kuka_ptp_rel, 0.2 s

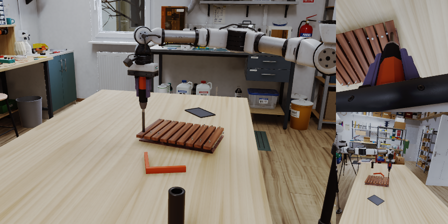R joints 43 95 -91 61 -85 92 -58, 880 -136 199, 0 0 -100, 97 -24 0, 31. Torso joints 660. Base. Camera 604 1042 494, 14 -95 -29, -99 -15 1

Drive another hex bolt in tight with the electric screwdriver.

PTP_REL {A1 0.61, A2 0.91, A3 0.60, A4 1.11, A5 0.55, A6 0.83, A7 0.57}
GRIP(0.0)
